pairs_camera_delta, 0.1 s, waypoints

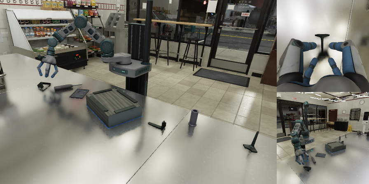R -735 -137 1449, -20 98 7, -38 -14 91, 60, tips 0 -39 157, 39 0 158, 0 39 157, -39 0 157. Base. Camera 1358, 5 -91 -41

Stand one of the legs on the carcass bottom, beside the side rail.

position x=+0 y=+0 z=-1 rotation rx=+0.1 ry=-0.1 rz=+0.0 grip=-4 thumb thumb_x=+0 thumb_y=+3 thumb_z=+0 index index_x=-4 index_y=+0 index_z=+0 middle middle_x=+0 middle_y=-3 middle_z=+0 ring ring_x=+3 ring_y=+0 ring_z=+0 | base forward=+0 left=+0 turn_left=+0.0
